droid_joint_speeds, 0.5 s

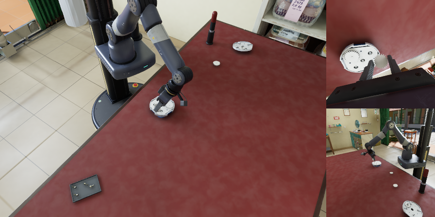R joints -5 48 75 -22 74 -11, 524 -40 79, -24 -38 -90, 44 -86 25, 41. Torso joints 430. Base. Camera 1134 -415 966, -52 34 -78, 55 84 0

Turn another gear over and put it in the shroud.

[0.03, -0.51, 0.76, 0.31, -0.95, 0.49, 0.72, 0.000, 0.000, 0.000, 0.000]
